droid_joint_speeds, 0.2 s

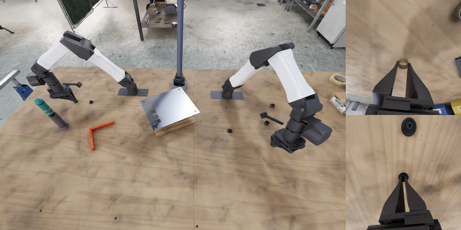R joints -74 33 85 62 88 -1, 164 -647 20, 3 2 -100, 96 29 3, 7. L joints -26 26 91 52 90 0, 406 469 36, 17 8 -98, -44 90 0, 25. Camera 806 51 719, -62 -8 -78, -8 100 -4

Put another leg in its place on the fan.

[0.00, 0.00, 0.00, 0.00, 0.00, 0.00, 0.96, 0.24, -0.37, 0.06, 0.24, -0.02, -0.10, 0.70]
